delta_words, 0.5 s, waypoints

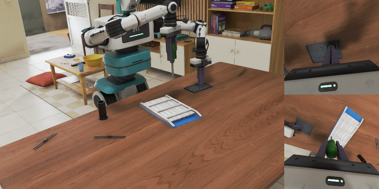R 124 462 1580, 1 100 -1, -62 0 -79, 35. L 313 705 1798, 0 100 0, 87 0 49, 2. Base. Camera 722, -3 39 92, 100 7 0

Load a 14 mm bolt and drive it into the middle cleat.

R right 35 down 15 away 30 cw 1 close 35 L left 10 up 50 near 20 tipnear 7 ccw 13 tipleft 7 close 2 B500500500
